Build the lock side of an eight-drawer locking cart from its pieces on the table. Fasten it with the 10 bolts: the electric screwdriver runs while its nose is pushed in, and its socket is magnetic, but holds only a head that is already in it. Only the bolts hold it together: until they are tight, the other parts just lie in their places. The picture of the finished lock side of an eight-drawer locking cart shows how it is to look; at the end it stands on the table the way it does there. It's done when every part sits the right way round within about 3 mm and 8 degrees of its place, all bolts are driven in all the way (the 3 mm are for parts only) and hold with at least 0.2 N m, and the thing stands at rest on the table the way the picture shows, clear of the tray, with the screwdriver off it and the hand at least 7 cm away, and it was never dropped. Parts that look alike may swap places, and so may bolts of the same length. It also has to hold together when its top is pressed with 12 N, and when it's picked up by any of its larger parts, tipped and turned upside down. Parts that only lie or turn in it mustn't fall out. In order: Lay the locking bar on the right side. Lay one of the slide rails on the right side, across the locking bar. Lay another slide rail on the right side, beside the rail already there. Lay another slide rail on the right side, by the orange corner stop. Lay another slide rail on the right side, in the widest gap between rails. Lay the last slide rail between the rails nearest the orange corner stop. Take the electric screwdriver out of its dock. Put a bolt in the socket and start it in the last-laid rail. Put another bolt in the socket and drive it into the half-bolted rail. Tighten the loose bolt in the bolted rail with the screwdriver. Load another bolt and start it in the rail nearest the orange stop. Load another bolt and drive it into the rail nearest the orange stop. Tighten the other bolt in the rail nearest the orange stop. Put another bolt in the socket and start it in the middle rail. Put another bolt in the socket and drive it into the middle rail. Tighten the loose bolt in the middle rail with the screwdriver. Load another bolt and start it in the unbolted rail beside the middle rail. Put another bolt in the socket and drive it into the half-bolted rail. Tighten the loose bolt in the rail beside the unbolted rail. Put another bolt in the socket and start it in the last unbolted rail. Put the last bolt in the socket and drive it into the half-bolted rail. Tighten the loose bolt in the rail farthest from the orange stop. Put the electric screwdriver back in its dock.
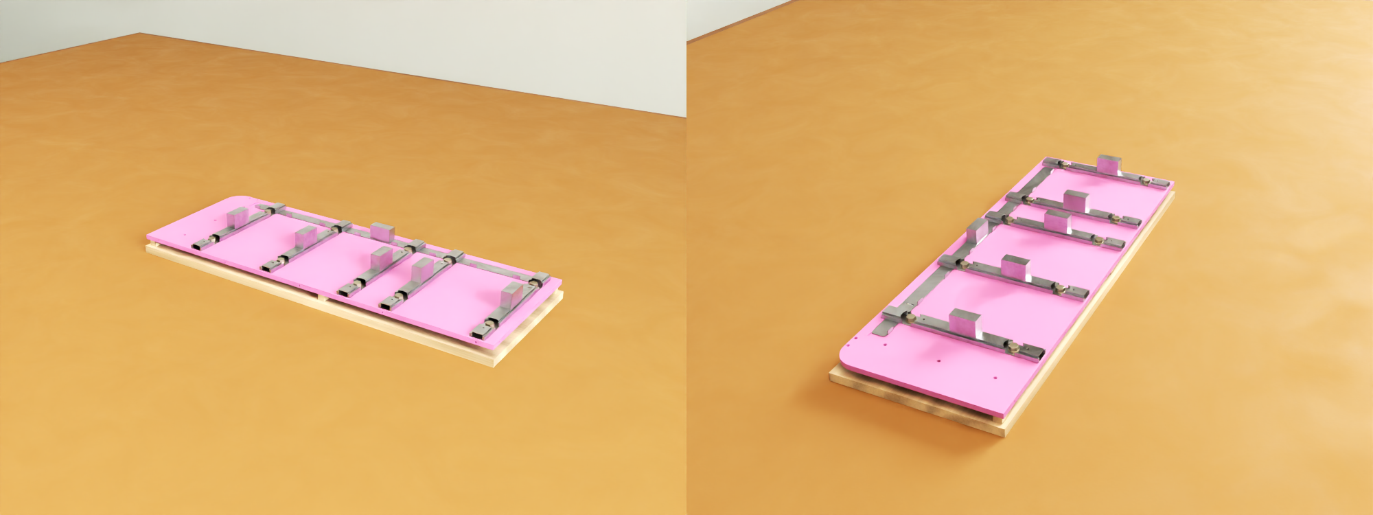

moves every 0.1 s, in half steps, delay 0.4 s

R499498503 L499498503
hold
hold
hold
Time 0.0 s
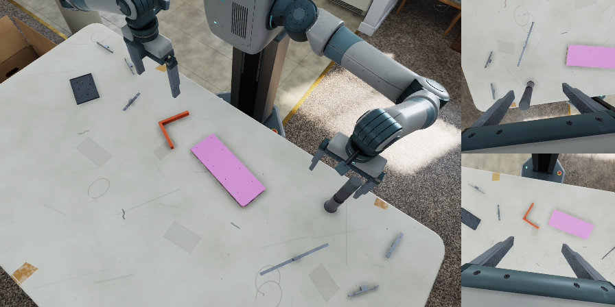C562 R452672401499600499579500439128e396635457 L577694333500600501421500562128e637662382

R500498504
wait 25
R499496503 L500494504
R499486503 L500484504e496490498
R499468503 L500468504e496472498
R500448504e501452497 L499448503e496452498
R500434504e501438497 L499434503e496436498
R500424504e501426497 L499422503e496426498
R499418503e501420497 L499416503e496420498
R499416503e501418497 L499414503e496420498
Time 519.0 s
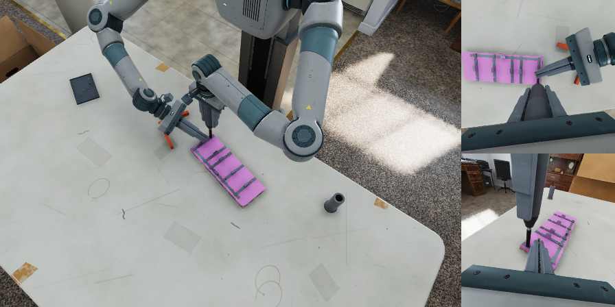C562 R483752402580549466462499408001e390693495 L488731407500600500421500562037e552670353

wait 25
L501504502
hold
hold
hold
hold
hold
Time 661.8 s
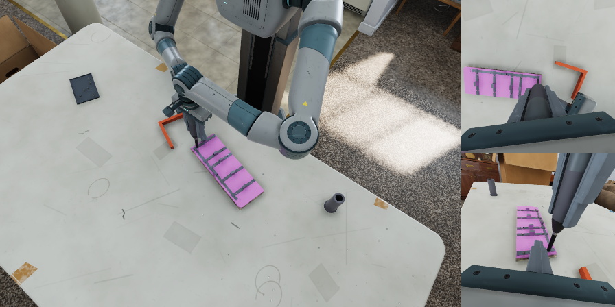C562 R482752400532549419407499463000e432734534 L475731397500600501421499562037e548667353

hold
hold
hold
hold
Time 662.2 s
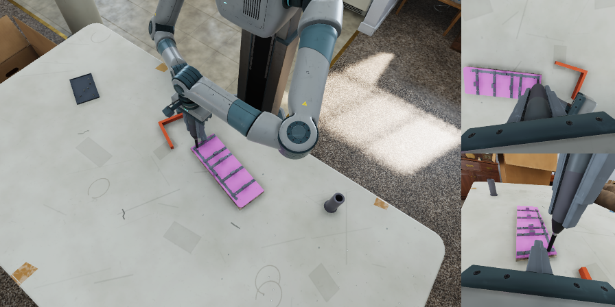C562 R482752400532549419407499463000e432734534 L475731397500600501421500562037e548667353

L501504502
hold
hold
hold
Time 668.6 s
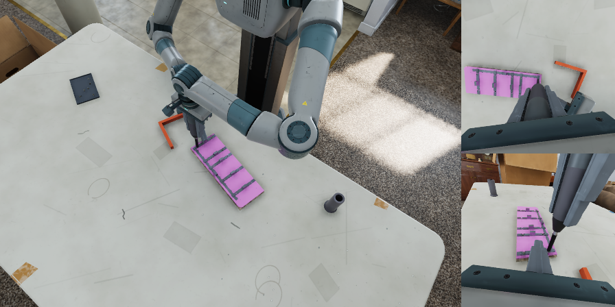C562 R483752400532548418407499463000e426731532 L475730397500600501421500562037e547666353

hold
hold
hold
hold
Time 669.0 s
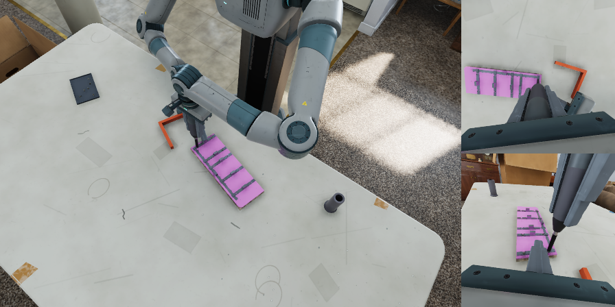C562 R482752400532548418407499463000e421728530 L475730397500600501421500562037e547666353

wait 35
R500512504 L501488502
R502508503 L503478501
R502496503e509506499 L503458501
R502480503e518510499 L503440501
R499466510e522512510 L501436502
R494454522e521510525 L502446503
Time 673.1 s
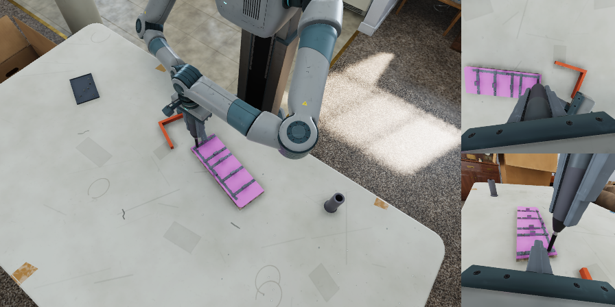C562 R483752400532548418407499462000e421728530 L475730397500600501421500562037e547666353

R486462540500500500500e519508545
R479472556 L502484503
R479482556
R484490544
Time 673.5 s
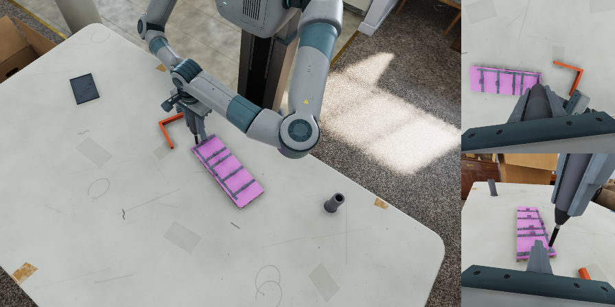C562 R482750401532550419407499463000e424729531 L475722396500600501421499562037e547661352

R491496524500492500500 L505496504
R497500506503482501500 L512496509
R496502493504468502500e421454455 L529498522
R498504485506452503500e402436430 L549498537
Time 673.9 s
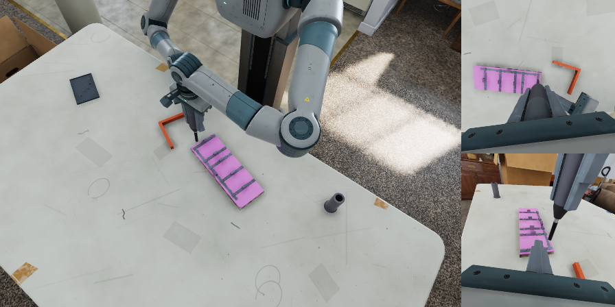C562 R479745410532550419407499463000e424729540 L475719397500600501421500562037e546660351

R496502481504440502500 L562500547
R493500481503434501500 L560502548
R490500483502434499500e409414398 L553508543
R487498482501436497500e447444404 L541516534
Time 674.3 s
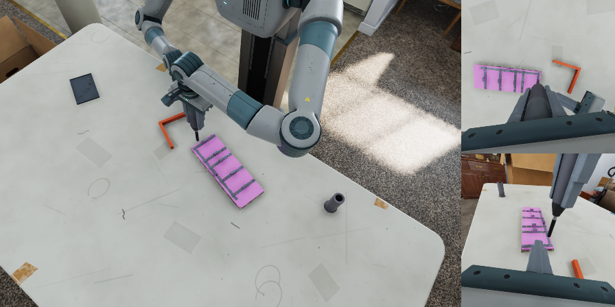C562 R478745410540551424412499453000e414723536 L477720399500600501421500562037e548661351

R493496483500436496500 L529528522
R505494481497444495500 L517532513
R523498480497456495500 L507528505
R535506480498472497500 L503518501
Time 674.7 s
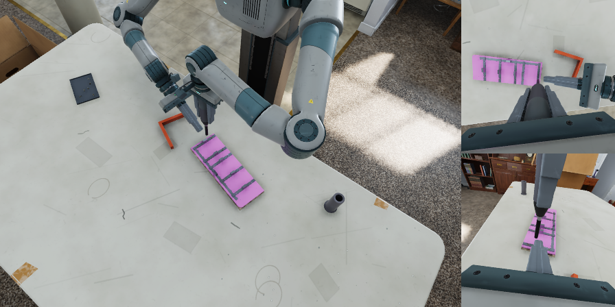C562 R478747407563553443433499425000e399710521 L486721406500600501421500562037e551663351

R538516482 L503508501
R533524485 L503502501
R522528494 L503500501
R512526497 L500500500
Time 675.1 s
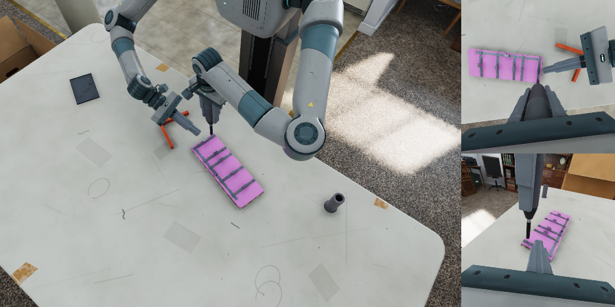C562 R479747403579551465459500409000e399708507 L489726408500600501421500562037e552667352

R504516500 L500498500
R503508501
R501502502
hold
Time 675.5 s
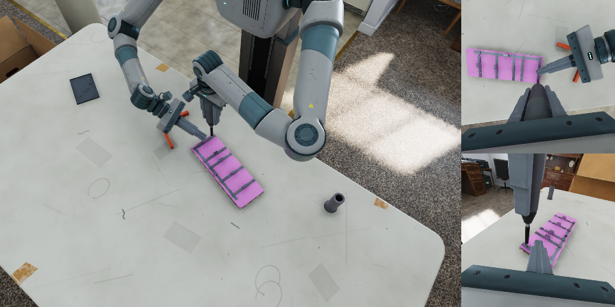C562 R483751401580551467462500408000e402711504 L489727407500600501421500562037e553667352

hold
hold
hold
hold
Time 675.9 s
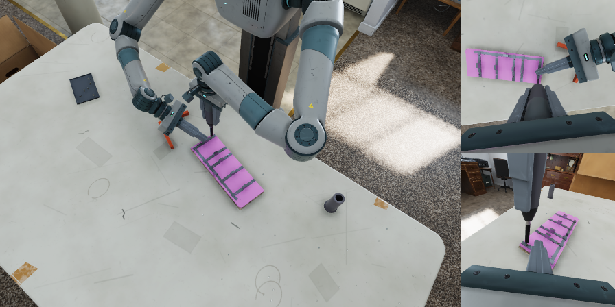C562 R483752401580550467461500408000e403711504 L489727407500600501421500562037e553667352

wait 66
R501502502 L501498502
R501506502 L501502502
R501510502 L501506502
R501514502 L501506502
L501508502
L500508500
R502512503501500502500 L500508500
L500506500
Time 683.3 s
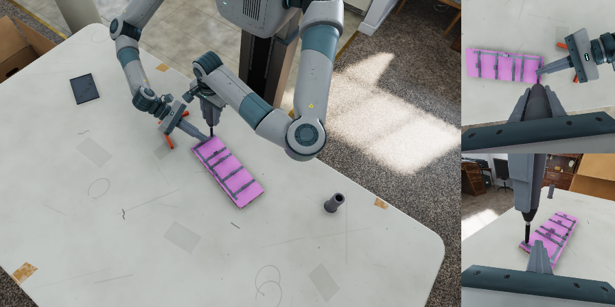C562 R483752401580550466461500408000e403711504 L489728407500600501421500562037e553668352

R502510503 L500506500
L501506502
L501506502
R500512504 L501508502
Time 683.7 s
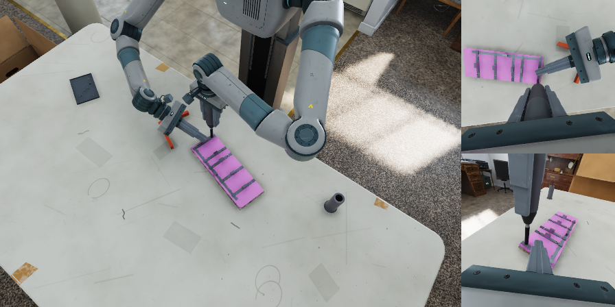C562 R483752401580549466461500408000e404712504 L489730407500600501421500562037e553669352

L500504500
hold
hold
L501502502
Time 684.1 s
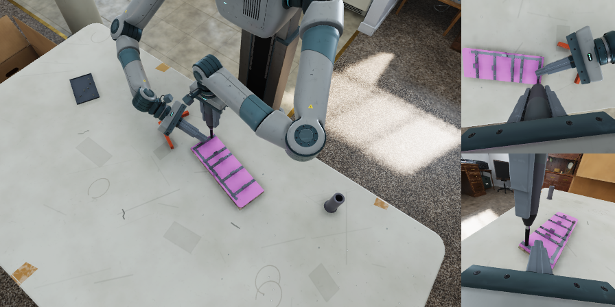C562 R483752401580549466461499408000e404712504 L489731407500600501421500562037e553670353

L501502502
L501504502
hold
hold
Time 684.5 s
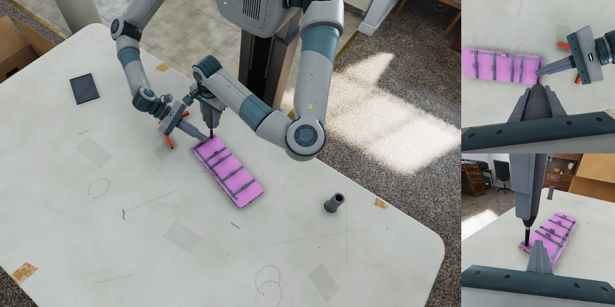C562 R483752401580549466461499408000e404712504 L489731407501600501421500562037e553670353

hold
hold
hold
L500504500
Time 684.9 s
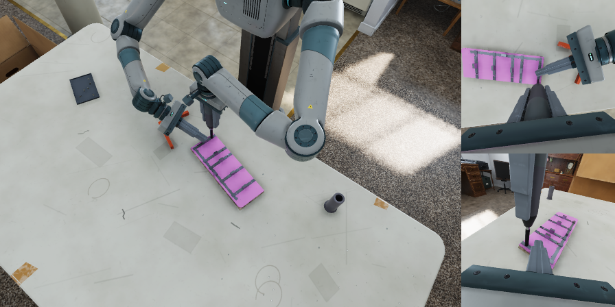C562 R483752401580549466461499408000e404712504 L489732407501600501421500562037e553670353

hold
hold
hold
hold
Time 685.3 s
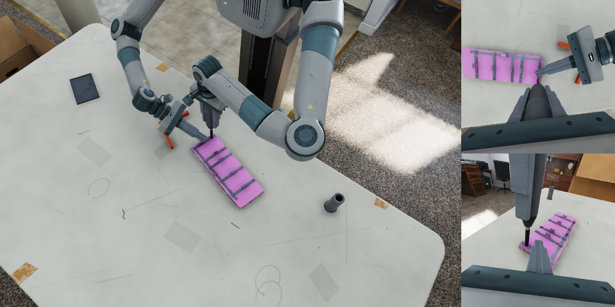C562 R483752401580549466461499408000e404712504 L489732407501600501421500562037e553670353

hold
hold
L501504502
hold
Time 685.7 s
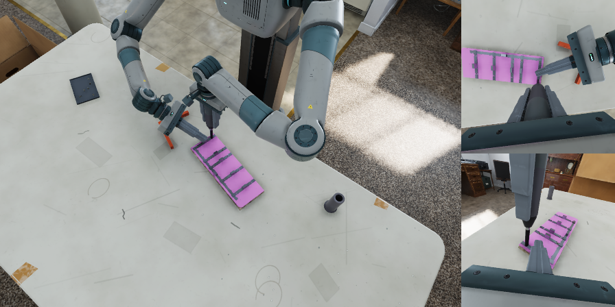C562 R483752401580549466461499408000e404712504 L489732407501600501421500561037e553670353

hold
hold
hold
hold
hold
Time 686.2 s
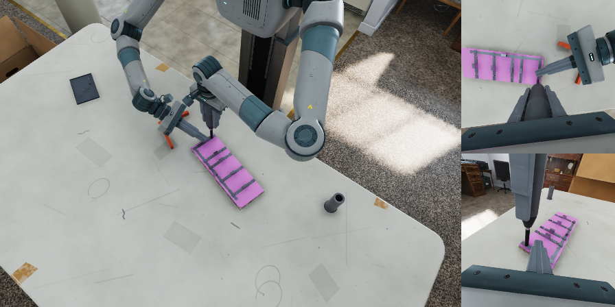C562 R483752401580549466461499408000e404712504 L489732407501600501421500562037e553670353

hold
Re514514501 Le507520505
hold
hold
R501510502
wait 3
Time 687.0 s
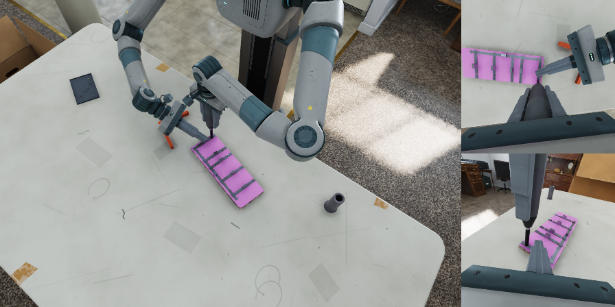C562 R483752401580549466461499408000e405713505 L489732407501600501421500562037e553672353

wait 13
L500502500
L500500500
L500496500
L500492500
L501490502
L501488502
L501486502
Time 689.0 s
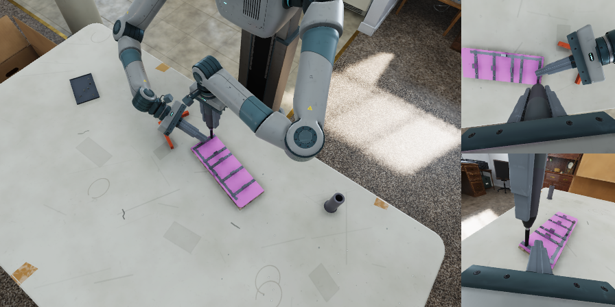C562 R483752401580549466461500408000e405713505 L489732407501600501421500562037e553672353

L501484502
hold
hold
hold
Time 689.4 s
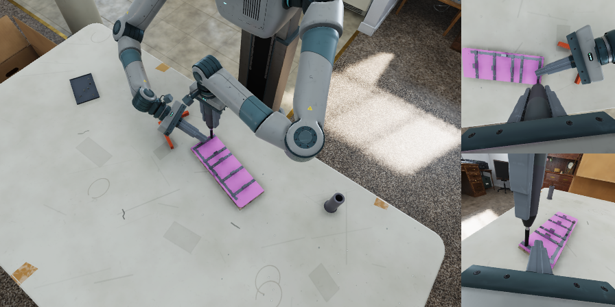C562 R483752401580549466461500408000e405714505 L489731407501600501421500562037e553671353

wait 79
L501492502
R500508504 L503480501
R500500504 L502464499
R500486504 L504444495
R500470504 L509436488
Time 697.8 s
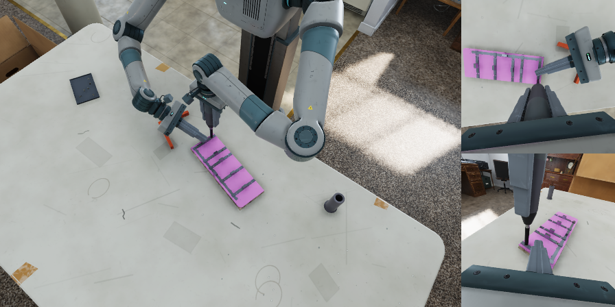C562 R483752401580549466461500408000e405714505 L489730407500600501421500562037e553671353

R502460503 L521440469
R502462503 L536452447
R504474502 L548462419
L558470400
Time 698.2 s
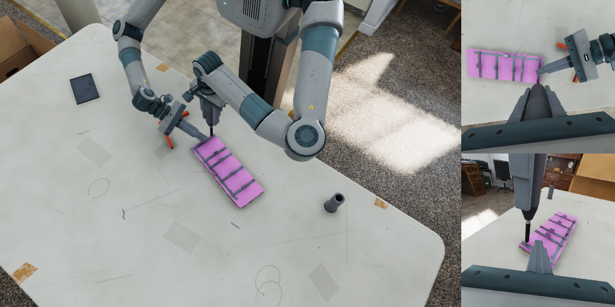C562 R483751401580550466461500408000e404713505 L489723406500600501421499562037e553667352

L561472389
L564472387
L565470389
R502500499501500502500 L568468389
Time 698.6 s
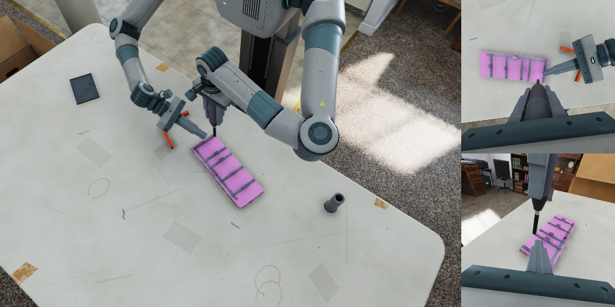C562 R483747401580550466461500408000e403711505 L494717398500600501421499562037e565661349

R507502492506504506500 L570466388
R518502478512508514540 L572468385e603462515
R533504460521516525540 L572470385
R548506440530524536540e525476387 L572470385
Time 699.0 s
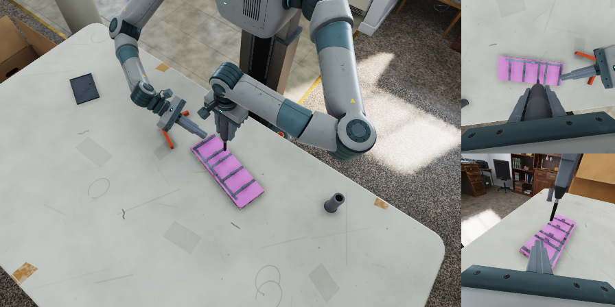C562 R483746401580550467461500408000e403711505 L506713377500600502421499562037e585655348

R561508421539532547540e550476347 L570470386
R564506407544542556540 L568468385
R566502402544548560540 L568466385
R560500408538550559532 L566468386
